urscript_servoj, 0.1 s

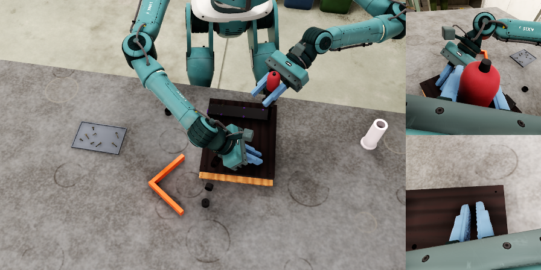R joints 78 23 -85 56 -57 60 -69, 603 -29 826, 3 73 -68, 100 -4 1, 11. L joints 77 40 -75 116 -125 37 27, 505 -19 976, 52 -76 -39, -83 -56 -4, 34. Torso joints 284. Base. Camera 1154 -239 1830, -54 6 -84, 10 100 0
servoj([1.3628, 0.3938, -1.4825, 0.9762, -0.9868, 1.0486, -1.1999]) # right
rq_move(229) # right
servoj([1.3400, 0.7059, -1.3079, 2.0194, -2.1753, 0.6457, 0.4788]) # left
rq_move(176) # left
set_torso([0.284])
set_base([0.000, 0.000, 0.0000])

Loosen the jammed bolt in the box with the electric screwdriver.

servoj([1.3578, 0.3866, -1.4885, 0.9646, -0.9923, 1.0499, -1.2036]) # right
servoj([1.3316, 0.7032, -1.3092, 2.0116, -2.1979, 0.6318, 0.4708]) # left
rq_move(232) # left
set_base([0.000, 0.000, 0.0001])
